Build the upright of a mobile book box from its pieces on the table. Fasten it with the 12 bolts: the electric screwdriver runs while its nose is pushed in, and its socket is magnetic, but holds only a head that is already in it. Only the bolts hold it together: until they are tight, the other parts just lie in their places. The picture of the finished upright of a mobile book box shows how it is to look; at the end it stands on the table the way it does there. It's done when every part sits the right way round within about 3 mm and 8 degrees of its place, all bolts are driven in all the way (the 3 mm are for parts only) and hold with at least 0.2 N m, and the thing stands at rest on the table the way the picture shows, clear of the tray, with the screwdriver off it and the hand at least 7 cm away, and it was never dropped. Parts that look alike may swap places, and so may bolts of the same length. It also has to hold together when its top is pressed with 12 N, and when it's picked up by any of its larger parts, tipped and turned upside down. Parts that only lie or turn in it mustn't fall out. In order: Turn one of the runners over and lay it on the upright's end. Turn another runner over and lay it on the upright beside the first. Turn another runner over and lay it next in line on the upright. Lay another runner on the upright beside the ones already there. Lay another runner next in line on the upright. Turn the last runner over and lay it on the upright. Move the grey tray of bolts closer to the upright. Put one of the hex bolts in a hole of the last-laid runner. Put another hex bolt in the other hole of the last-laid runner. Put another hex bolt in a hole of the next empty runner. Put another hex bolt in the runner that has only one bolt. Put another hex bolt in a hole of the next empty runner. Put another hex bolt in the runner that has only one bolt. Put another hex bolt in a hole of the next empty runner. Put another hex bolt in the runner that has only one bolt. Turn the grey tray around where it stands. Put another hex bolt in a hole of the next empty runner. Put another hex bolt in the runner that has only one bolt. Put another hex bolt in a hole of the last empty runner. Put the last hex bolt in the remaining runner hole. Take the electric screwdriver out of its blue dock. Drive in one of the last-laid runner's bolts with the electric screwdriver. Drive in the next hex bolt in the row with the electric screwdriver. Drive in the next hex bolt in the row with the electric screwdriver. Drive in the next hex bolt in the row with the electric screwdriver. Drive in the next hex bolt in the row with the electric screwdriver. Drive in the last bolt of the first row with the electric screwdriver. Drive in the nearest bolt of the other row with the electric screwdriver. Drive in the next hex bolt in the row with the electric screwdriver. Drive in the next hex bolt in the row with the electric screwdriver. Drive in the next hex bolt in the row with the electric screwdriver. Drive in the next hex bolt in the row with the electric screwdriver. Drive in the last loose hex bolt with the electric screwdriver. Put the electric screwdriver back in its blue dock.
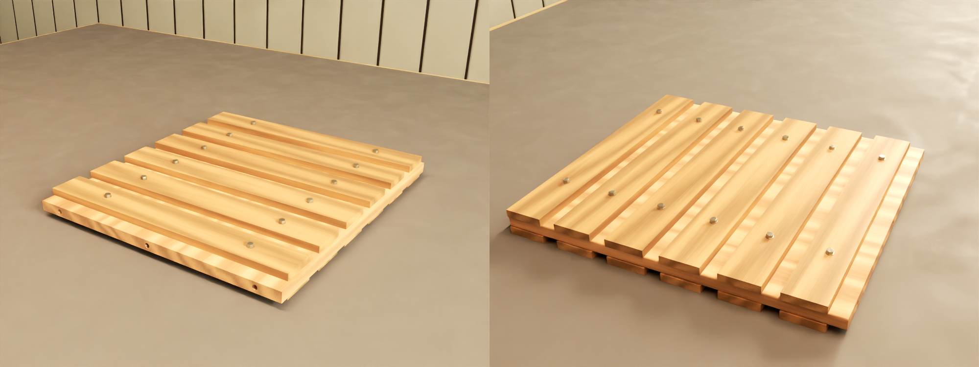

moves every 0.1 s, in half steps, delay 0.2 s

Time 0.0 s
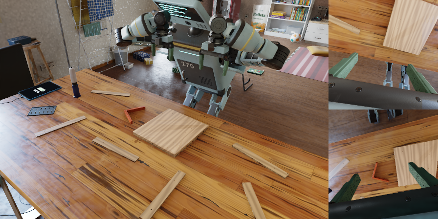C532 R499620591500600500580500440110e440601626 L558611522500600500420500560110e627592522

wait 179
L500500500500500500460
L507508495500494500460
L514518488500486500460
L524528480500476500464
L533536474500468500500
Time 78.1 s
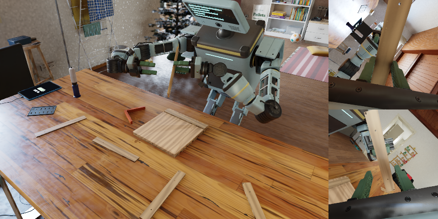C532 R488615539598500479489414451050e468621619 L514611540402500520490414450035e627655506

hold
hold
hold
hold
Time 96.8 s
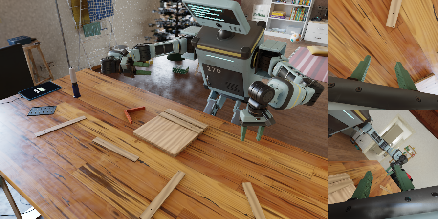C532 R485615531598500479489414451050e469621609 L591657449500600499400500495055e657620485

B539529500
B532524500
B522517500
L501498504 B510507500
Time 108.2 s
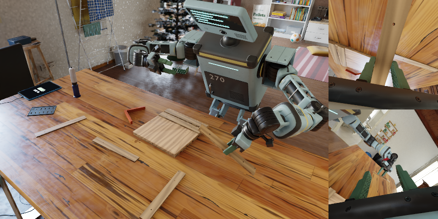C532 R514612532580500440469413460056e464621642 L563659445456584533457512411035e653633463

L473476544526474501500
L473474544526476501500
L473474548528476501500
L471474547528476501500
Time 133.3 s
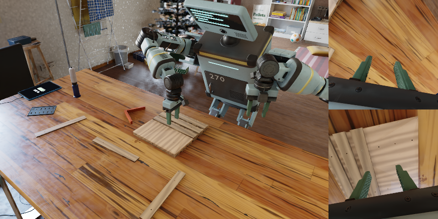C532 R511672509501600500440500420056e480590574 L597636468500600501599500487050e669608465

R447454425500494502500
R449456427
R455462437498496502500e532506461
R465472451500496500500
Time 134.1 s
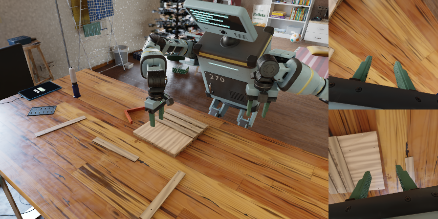C532 R494658485501600501445501416056e489594561 L597636468500600501599500487050e669609465

R500500500
B501499500
B508495500
B520487500
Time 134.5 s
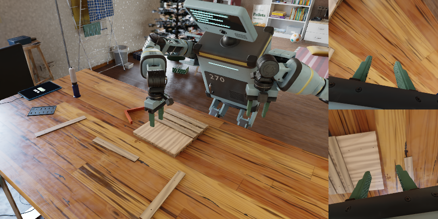C532 R494658485501600500445500416056e489594562 L597636468500600501599500487050e669609465

B533479500
B542473500
B545471500
B541473500
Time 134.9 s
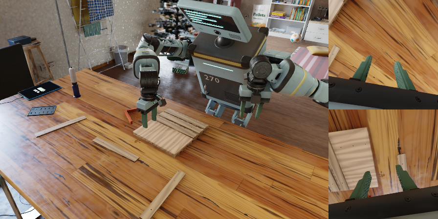C532 R480658480500600500445500416056e475593556 L583636463500600501599500487050e655609459

B533478500
B521486500
hold
hold
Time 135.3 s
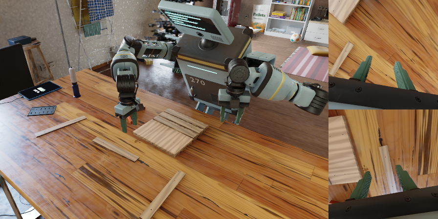C532 R462658474501600500445500416056e458594550 L565637457501600501599500487050e638609453

hold
hold
hold
hold
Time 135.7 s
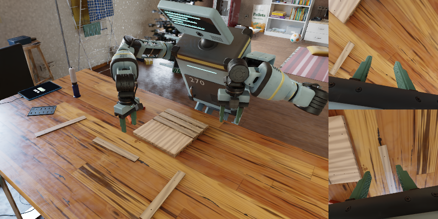C532 R464658474500600500445500416056e459594551 L567636457500600501599500487050e639609454

hold
hold
hold
hold
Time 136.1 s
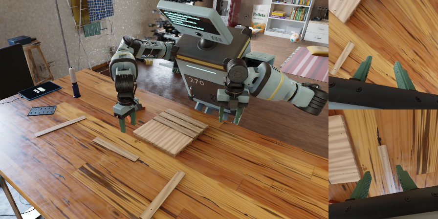C532 R464658474501600500445500416056e458594551 L566636457500600501599500487050e638609453

hold
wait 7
R495510503
R486528508
R475550516
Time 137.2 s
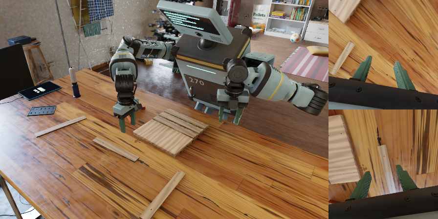C532 R463659474501600500445500416056e458594551 L566636457500600501599500487050e638609453

R466564520
R461574523
R459580525
R463580524
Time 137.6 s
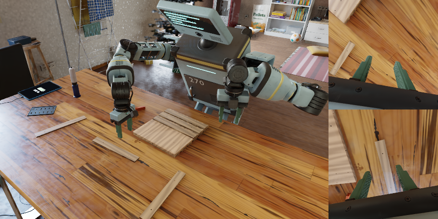C532 R455674479501600500445500416056e453600553 L566636457500600501599500487050e638609453

R470572521
R477564516
R484556511
R491548506e501520496
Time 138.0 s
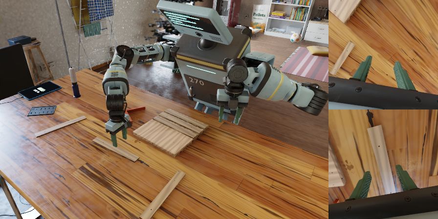C532 R450688483501600500445500416056e449609556 L566636457500600501599500487050e638609453

R493546503
R498536502
R500528502
R498516500
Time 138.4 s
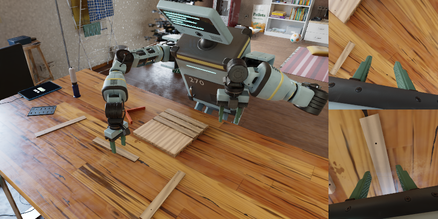C532 R448698484501600500445500416056e449614555 L566636457500600501599500487050e638609453

R500510500
hold
R502502500
hold
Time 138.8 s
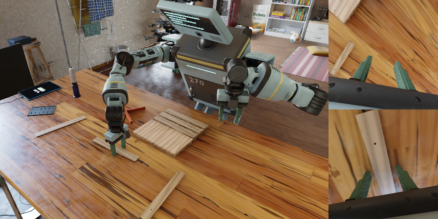C532 R448700484501600500445500416056e450615555 L566636457500600501599500487050e638609453

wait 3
R500500500500500500460
R500500500500500500460
R500500500500500500460
R500500500500500500464
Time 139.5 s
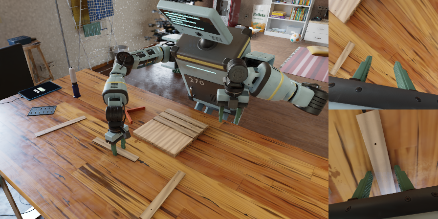C532 R448700484501600500445500416036e450615555 L566636457500600501599500487050e638609453

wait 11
R500490500
R500466500
R507446503500498500500
R524436513500496500500
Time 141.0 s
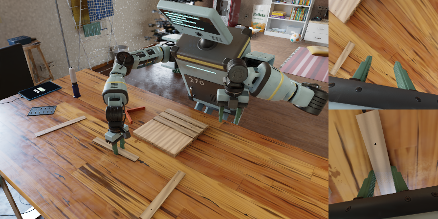C532 R448699484501600500445500416035e449613555 L566636457500600501599500487050e638609453

R531444518500488500500
R522468512500476500500
R515490509502466500500
R515496509502464500500
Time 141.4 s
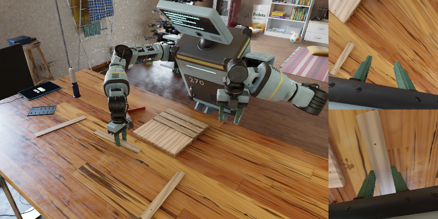C532 R453686486500600499451499413035e447606559 L566636457500600501599500487050e638609453

R521496510500464500500
R526496513500464500500e497488507
R529496518500462500500
R529496518500462500500
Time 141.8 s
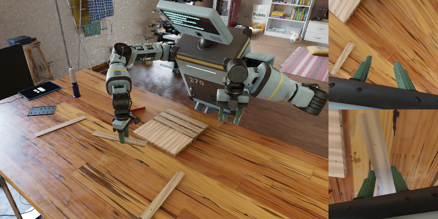C532 R457686488500600500476500403035e446604561 L566636457500600501599500487050e638609453

R529496518500464500500
R529496518500464500500
R531496518500462498500
R531498518500462498500
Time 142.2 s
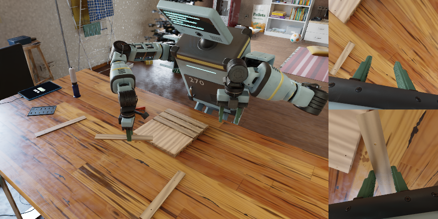C532 R463685492500600500504500400035e445603563 L566636457500600501599500487050e638609453

R531498518500464500500
R531496518500464500500e502488502
R531496518500464500500
R533498520500464500500
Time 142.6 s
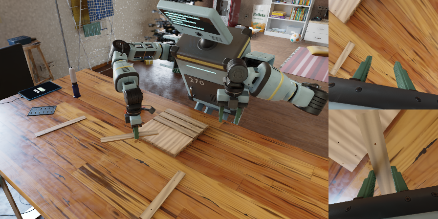C532 R470684496501600500532499405035e445601564 L566636457500600501599500487050e638609453

R531496518500464500500
R531498518502462500500
R532496516500462500500
R531496518500464500500
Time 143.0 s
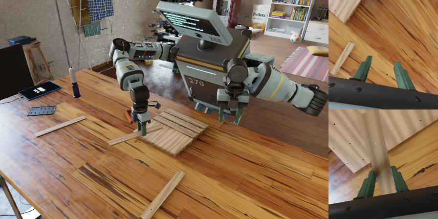C532 R477683501501600500560500420035e444601565 L566636457500600501599500487050e638609453

R529496518500464500500
R531498518500462500500e503492496
R531498518500464500500
R532498516500464500500
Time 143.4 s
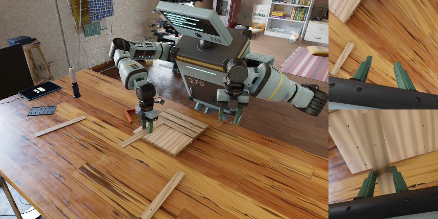C532 R484683505500600500580500440035e445600565 L566636457500600501599500487050e638608453

R531502520500464500500
R531494518500464500500
R531496518500464500500
R532496516500462500500
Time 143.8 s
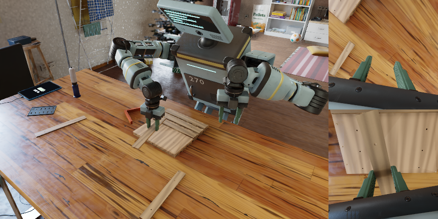C532 R490682508500600500592500461035e445599564 L566637457500600501599500487050e639608454

R531496518500462500500
R531496518500464500500e508492491
R531498518500464500500 Le498508498
R531498518500462500500e510494492
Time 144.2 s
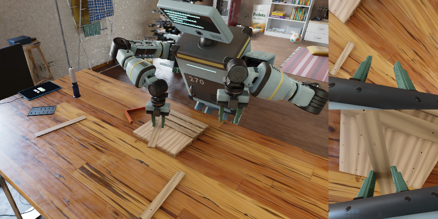C532 R497682512500600500599500488035e446598563 L566636457500600501599500487050e639607454

R531498520502462500500 Le498506500
R529492518500464500500
R529496518500464500500
R529500518500464500500
